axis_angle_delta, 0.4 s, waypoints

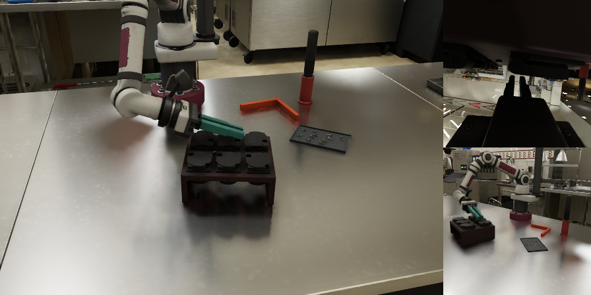R 450 77 111, 14 93 -34, -99 15 -1, 10. Camera 1201 -133 531, -84 19 -51, 22 98 1

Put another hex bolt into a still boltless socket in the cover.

position: -3.0 8.1 1.2; rotation: -0.59 -0.30 0.75 26.8
